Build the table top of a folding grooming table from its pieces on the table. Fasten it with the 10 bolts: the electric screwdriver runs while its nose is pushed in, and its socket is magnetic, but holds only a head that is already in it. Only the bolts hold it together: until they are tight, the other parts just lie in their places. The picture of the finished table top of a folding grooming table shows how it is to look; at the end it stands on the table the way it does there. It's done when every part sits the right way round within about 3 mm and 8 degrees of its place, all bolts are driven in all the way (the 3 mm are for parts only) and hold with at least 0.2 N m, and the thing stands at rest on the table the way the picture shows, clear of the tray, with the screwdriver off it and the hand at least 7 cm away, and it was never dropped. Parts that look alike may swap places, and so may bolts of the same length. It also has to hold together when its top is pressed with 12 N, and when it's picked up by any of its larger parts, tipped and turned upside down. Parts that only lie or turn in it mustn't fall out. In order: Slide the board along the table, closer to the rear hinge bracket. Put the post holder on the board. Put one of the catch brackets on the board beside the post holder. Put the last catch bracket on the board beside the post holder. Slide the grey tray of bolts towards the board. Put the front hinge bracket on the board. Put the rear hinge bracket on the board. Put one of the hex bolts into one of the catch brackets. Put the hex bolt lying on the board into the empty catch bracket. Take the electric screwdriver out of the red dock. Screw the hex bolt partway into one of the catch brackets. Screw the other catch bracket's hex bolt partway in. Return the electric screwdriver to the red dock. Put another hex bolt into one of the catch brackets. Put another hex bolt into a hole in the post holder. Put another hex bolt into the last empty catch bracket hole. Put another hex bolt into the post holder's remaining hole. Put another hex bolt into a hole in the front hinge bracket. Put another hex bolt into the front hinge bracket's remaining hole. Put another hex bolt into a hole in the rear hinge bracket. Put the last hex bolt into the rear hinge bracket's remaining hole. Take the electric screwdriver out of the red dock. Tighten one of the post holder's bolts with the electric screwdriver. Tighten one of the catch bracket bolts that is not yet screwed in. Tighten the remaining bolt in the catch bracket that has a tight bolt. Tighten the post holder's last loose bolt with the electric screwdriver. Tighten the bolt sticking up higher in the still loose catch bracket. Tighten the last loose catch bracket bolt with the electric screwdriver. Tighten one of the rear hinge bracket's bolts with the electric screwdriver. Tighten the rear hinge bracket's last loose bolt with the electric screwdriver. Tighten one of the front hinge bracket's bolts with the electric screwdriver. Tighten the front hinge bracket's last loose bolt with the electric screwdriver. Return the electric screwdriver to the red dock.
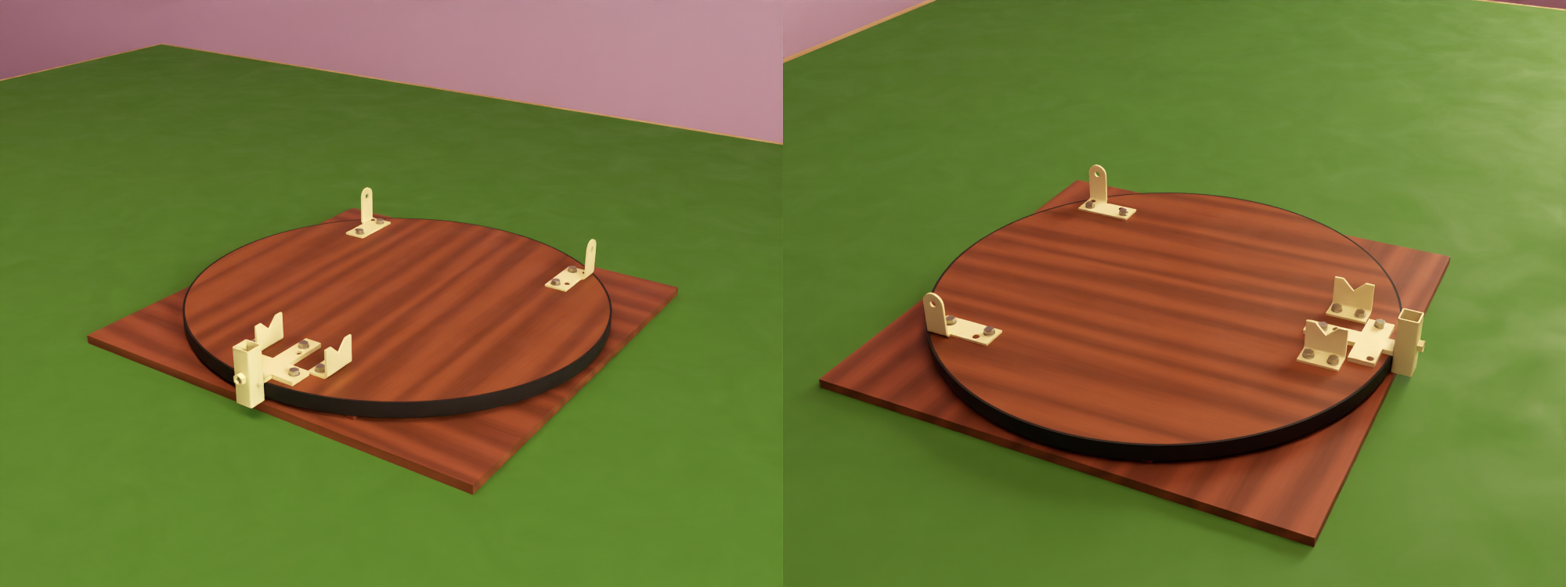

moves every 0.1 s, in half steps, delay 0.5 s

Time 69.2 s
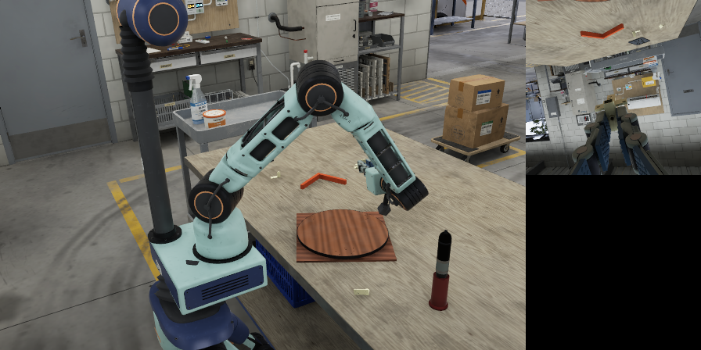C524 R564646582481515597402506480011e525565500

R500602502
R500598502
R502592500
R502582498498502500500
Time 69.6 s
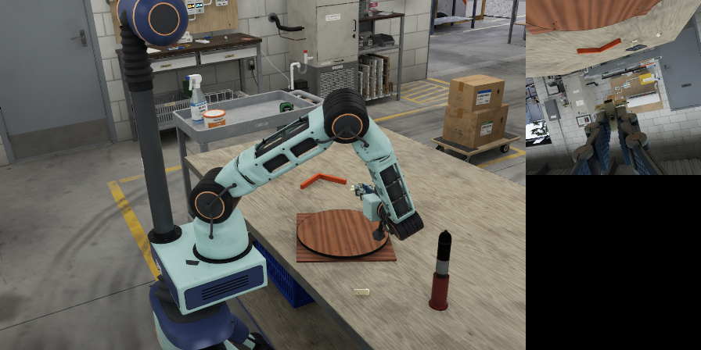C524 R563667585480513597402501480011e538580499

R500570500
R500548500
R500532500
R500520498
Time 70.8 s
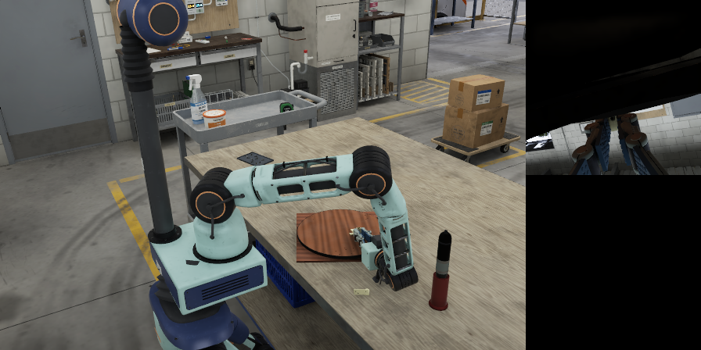C524 R563704585481513597402501480011e552613499

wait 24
R500502500500500500515
R500502500500500500513
hold
hold
R502498496
R503498492
R503494482
R506488472
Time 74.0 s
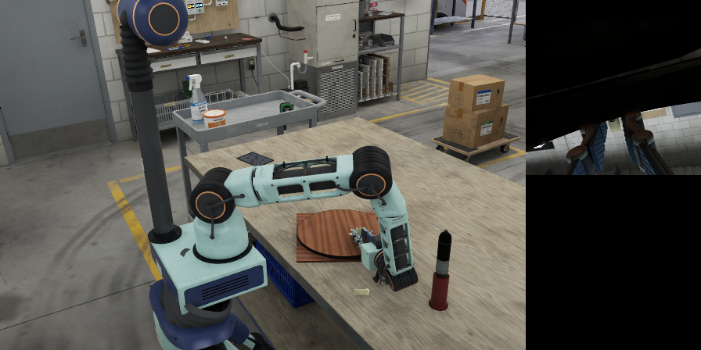C524 R563704585481513597402501480026e552613499

R506478476486500497500
R503468492460500493500
R497464510441498490500
R495468514431498487500
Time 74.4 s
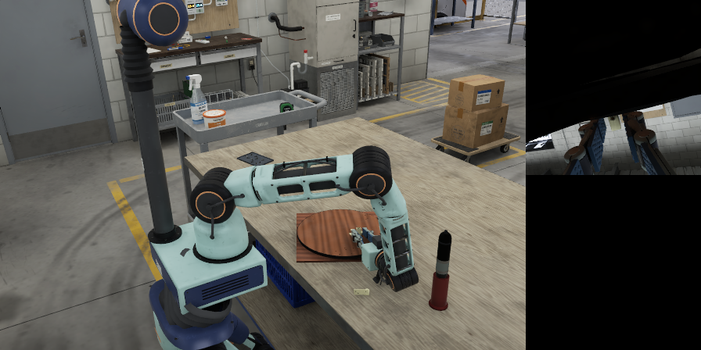C524 R563704584481513597402501480024e551613498

R497474514429498485514
R497476514427500485500
R497480516429500485500
R497480518429498487500e400432612
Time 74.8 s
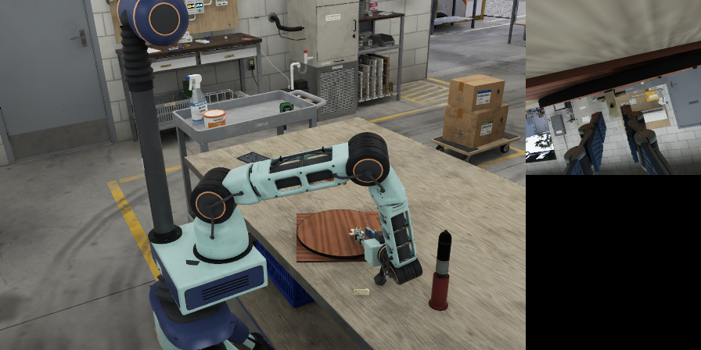C524 R564700580481526595402501481024e548600500

R495482518429498487500e413458605
R497484522427500485500e423480605
R499488522429500485500
R501490518433500486500e442524618
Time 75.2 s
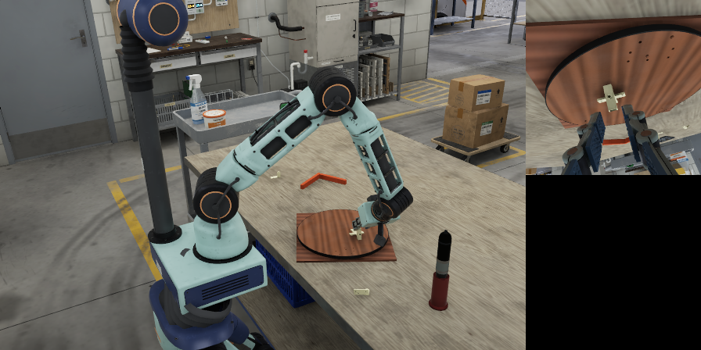C524 R564694583486571569402500480034e531569521

R501492514443500486500
R501496508458500491500
R500500504476500494500
hold
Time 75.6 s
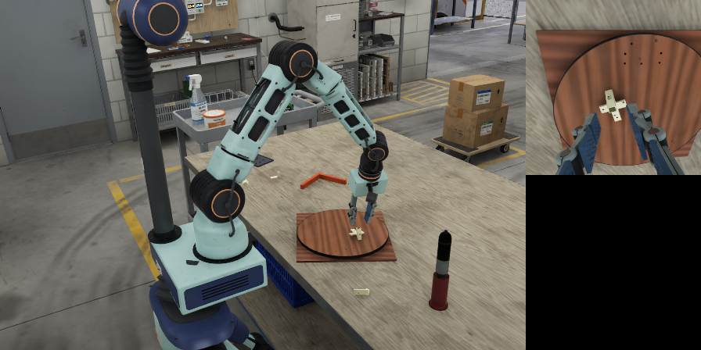C524 R562691586494597524402499480038e512558544

hold
hold
hold
hold
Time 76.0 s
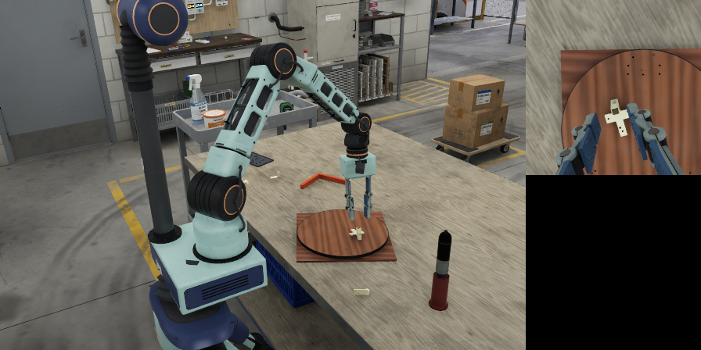C524 R563689589503599484402500480038e502564564

hold
hold
hold
hold
hold
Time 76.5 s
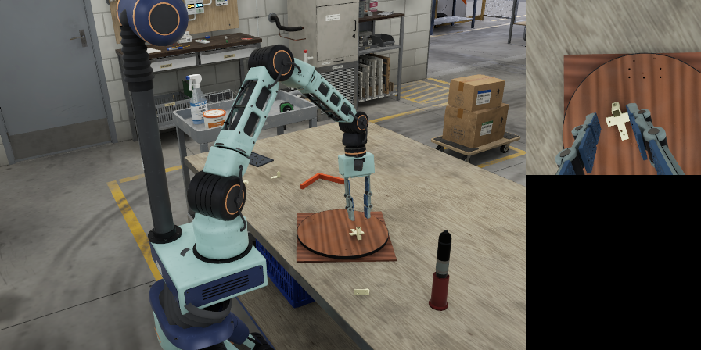C524 R563689589504598480402500480038e501565566

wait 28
R500500500500500500488
R500512498
R498528496498498500500
R498542496
R498544498500498500500
R500538496
R500526496
R500516496
hold
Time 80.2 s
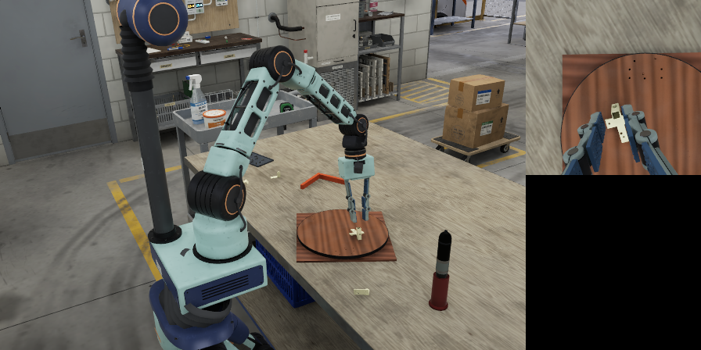C524 R563692589504598480402500480026e502566567

hold
R500500500500500500474
hold
hold
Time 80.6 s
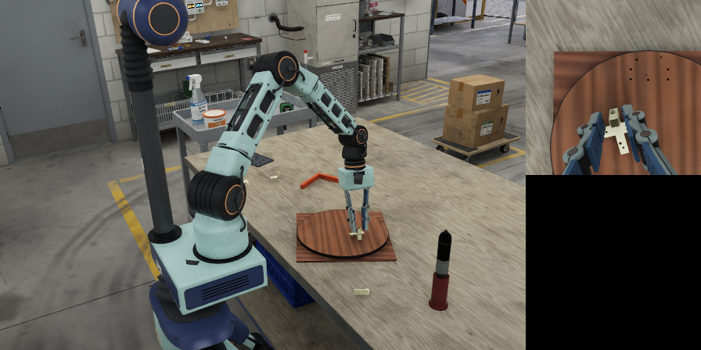C524 R562700588504598480402500479026e504570570

hold
hold
hold
hold
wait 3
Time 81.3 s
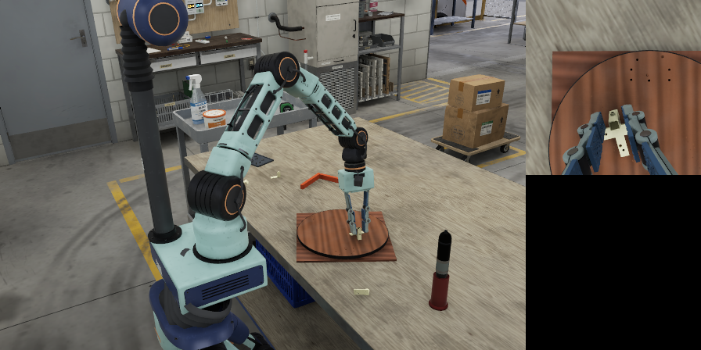C524 R563701588504598480402500479023e505570570

hold
hold
hold
hold
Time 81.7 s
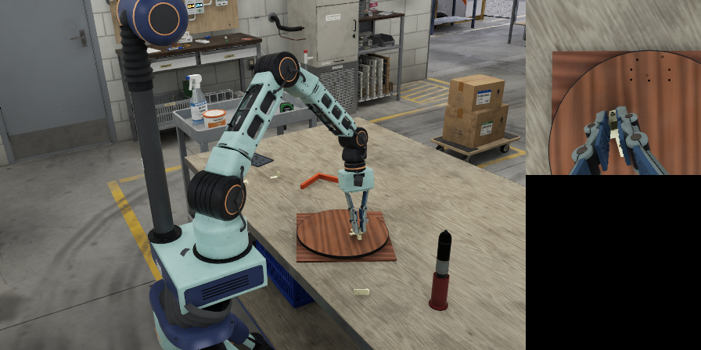C524 R563701588504598480402500479011e505570570

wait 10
R500494500
R498486498
R491480483504504500500
R481478459508512501500
R470482434514518501500
R463490419516520501500
R460498413516522503500
R461500417516522503500
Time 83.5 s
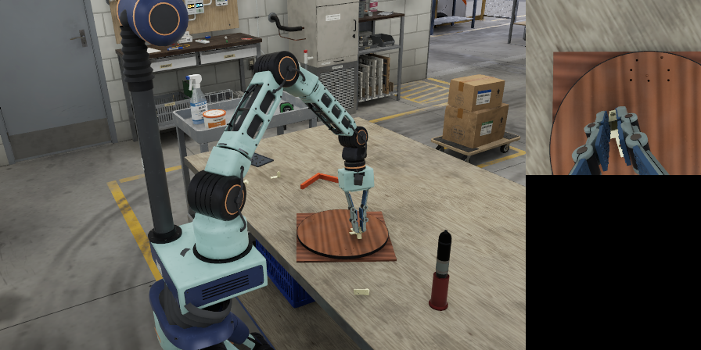C524 R562699588504598480402500479011e504569570

R467500428514518503500
R475500446510514503500
R486502469506508502500
hold
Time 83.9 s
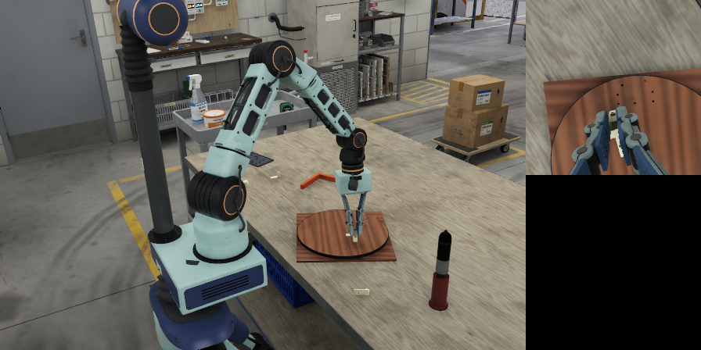C524 R557696575503599489400501490011e501560559

R498500498
hold
hold
hold
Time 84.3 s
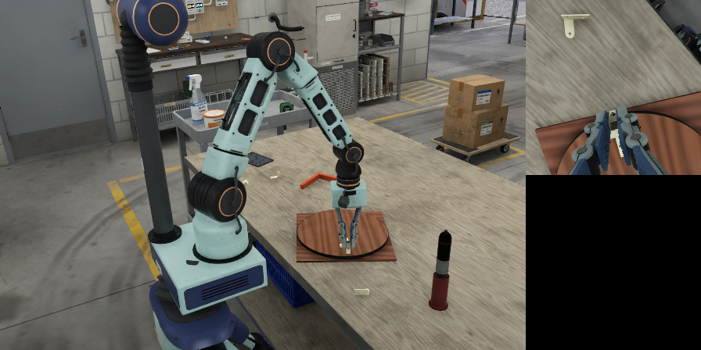C524 R549696560500600499400500504011e501553545

hold
hold
hold
hold
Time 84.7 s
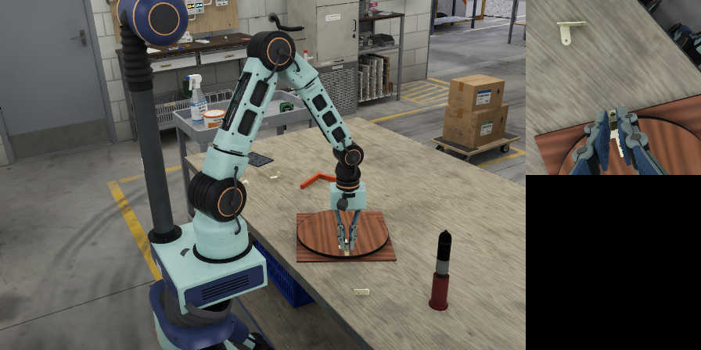C524 R549696559500600500400500505011e501553544

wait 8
R500502502
R500508506
R501516512
R501524514500500502500
R501526512
R501524508
R500518504
R500512502
R500508500
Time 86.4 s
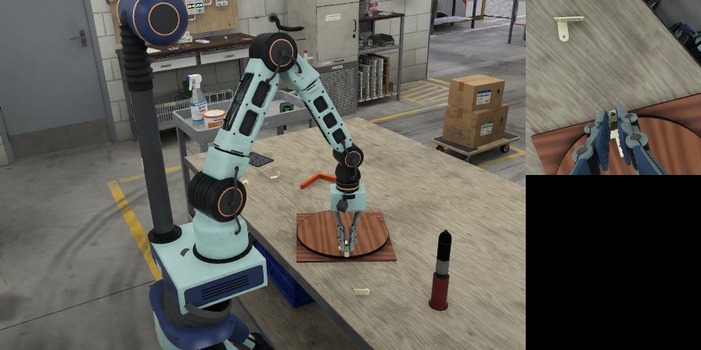C524 R549698560499600500400499505011e502554546

R500506500
hold
hold
hold
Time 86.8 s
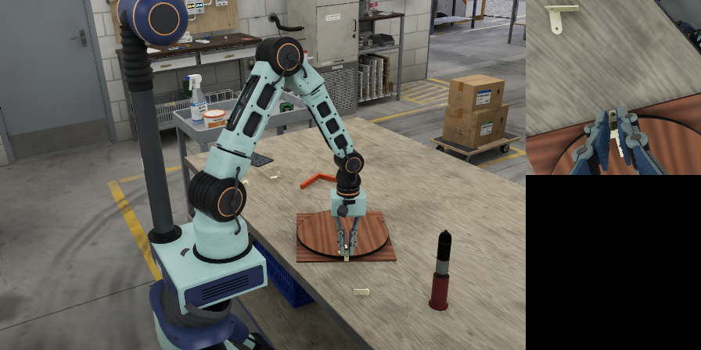C524 R549703562499600500400499505011e506557549

hold
hold
hold
hold
hold
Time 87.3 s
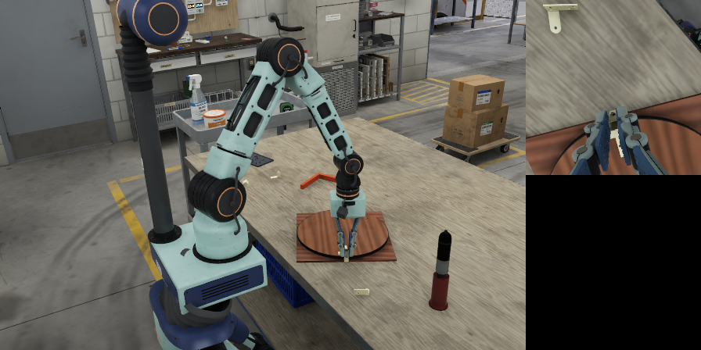C524 R549704562499600500400499505011e507557549

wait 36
R500506500498500500515
R500506500498500500508
hold
hold
R500498500
R500492500
R500482500
R502466494
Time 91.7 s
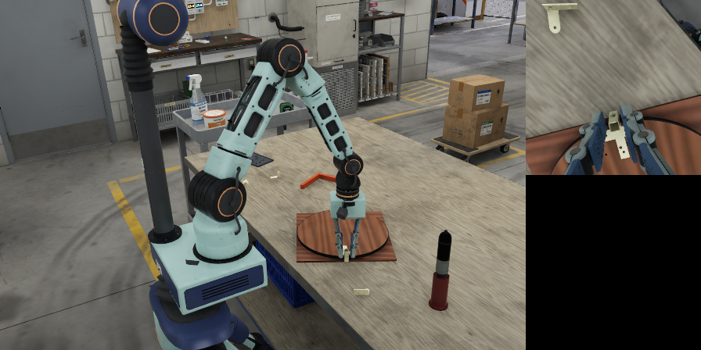C524 R549705562499600499400499505018e507558549

R505452486500498500530
R515462461500490500500
R525482431500480502500
R532496412500476502500
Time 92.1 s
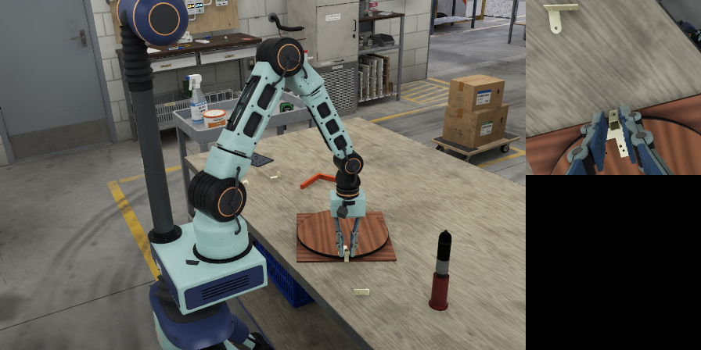C524 R549703562499600499400499505019e506557549

R530502410500476500500e528498446
R530504410500474500500
R532504408500474500500
R532504408500476500500
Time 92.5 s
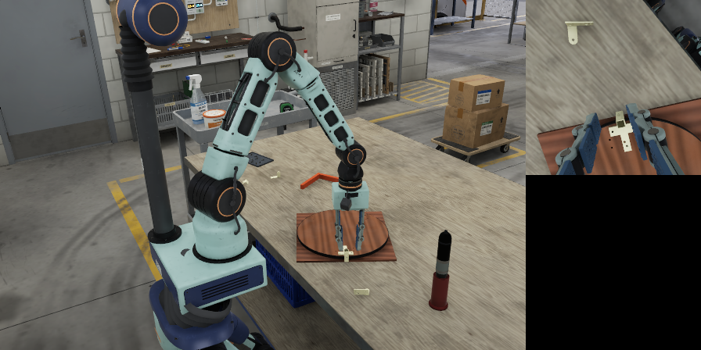C524 R551695556499600499400499500045e502553544

R532502408500476500500
R532502410500474500500
R532502410498474498500
R530504410498476498500
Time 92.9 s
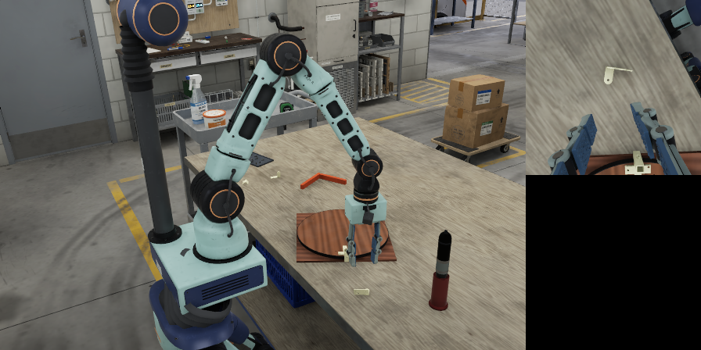C524 R558696536499600500402499481049e508553533

R532502410500476498500
R532502408500476500500
R532502408498476500500
R532502408498476500500
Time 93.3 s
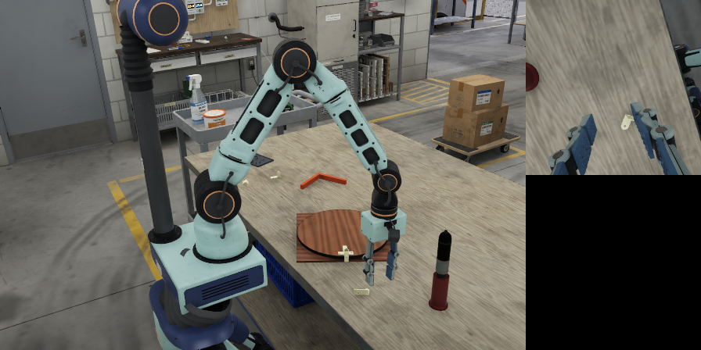C524 R565696516499600500407499462049e513554522

R532504410500474498500
R532504412500474498500
R530502412498476498500
R530502412498478500500
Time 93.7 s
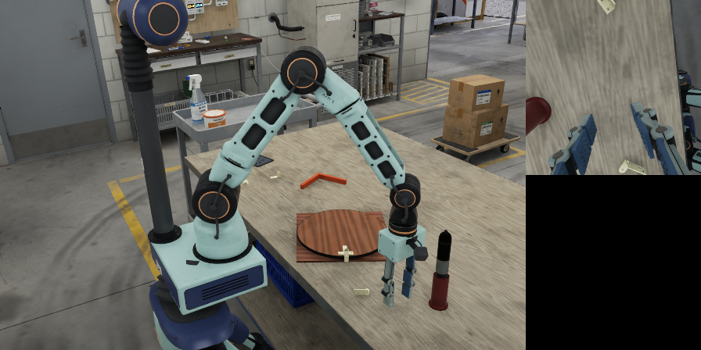C524 R571697496499600500416499446049e518557512

R527504420500478500500
R522502437500482498500
R515502457498488498500
R507500480
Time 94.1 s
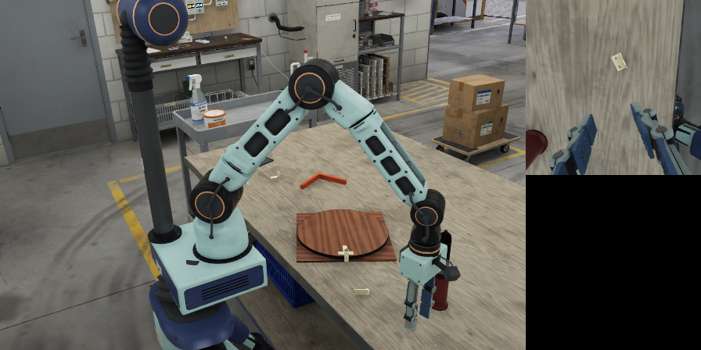C524 R578697477499600500428500431049e522562500

hold
R500500500500500500500
hold
hold
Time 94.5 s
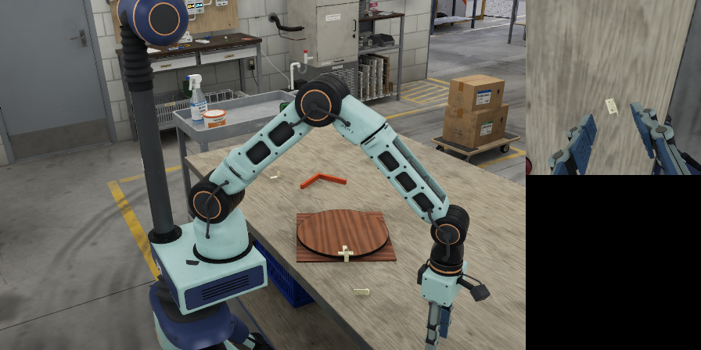C524 R583698461500600500439500421049e525568490

hold
hold
hold
hold
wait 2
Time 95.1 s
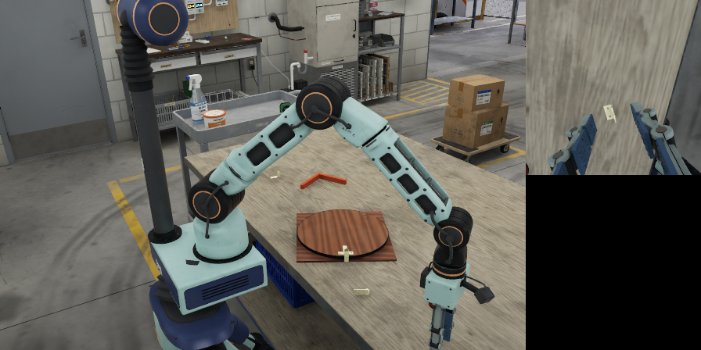C524 R584698459500600500440500420049e526569489

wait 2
R500502500500500500464
R502516500
R502536502
R500546502
R500544502
R500536502
R502524502500500498500
R500512500
hold
